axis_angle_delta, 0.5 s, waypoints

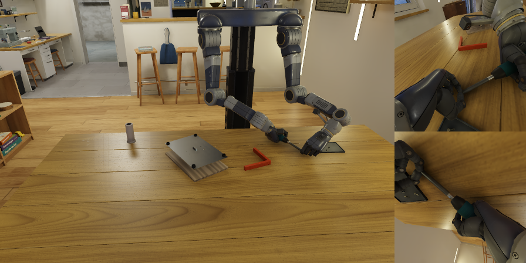R 315 169 41, -57 82 -2, -2 -3 -100, 0, tips 35 63 103, 20 37 69, 5 36 69, -9 31 66, -21 29 64. L 465 215 -4, -30 -27 -91, -66 75 -1, 0, tips 18 -39 106, 20 -51 108, 6 -45 63, -10 -43 56, -22 -42 51. Base. Camera 1568 -333 677, -90 3 -44, 4 100 -2

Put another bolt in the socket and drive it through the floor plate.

right position: 0.0 0.0 0.0; rotation: -0.75 0.58 -0.33 0.5; thumb: -0.1 0.2 -0.1; index: 0.0 0.7 -1.1; middle: 0.0 0.6 -1.4; ring: -0.1 1.1 -1.5; little: -0.2 1.1 -1.6
left position: -0.1 0.0 -0.2; rotation: 0.42 0.64 -0.64 0.1; gripper: 0.7; thumb: -0.1 0.9 0.1; index: -0.2 -1.0 0.0; middle: 0.0 0.0 0.6; ring: 0.0 0.1 0.5; little: 0.0 0.1 0.4
base: 0.0 0.0 0.0
